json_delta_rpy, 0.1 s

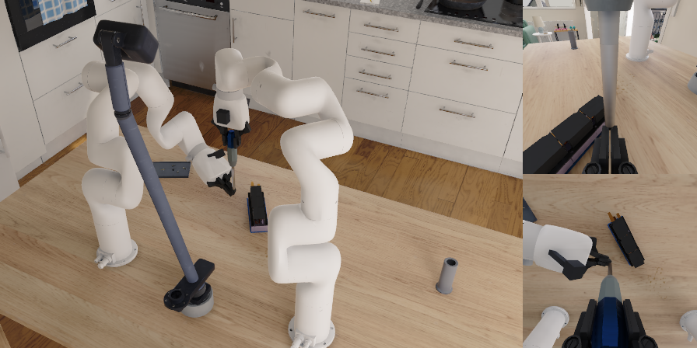R 375 85 318, -1 0 -100, 4 -100 0, 29. L 383 107 113, -32 -87 -38, -94 34 0, 2. Camera -847 -647 1240, 71 37 -60, 46 -89 0

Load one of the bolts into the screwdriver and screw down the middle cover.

{"right": {"position": {"x": -0.1, "y": -0.1, "z": -0.3}, "rotation": {"roll": 0.0, "pitch": 0.0, "yaw": 3.9}, "grip": 0.00}, "left": {"grip": 0.00}}
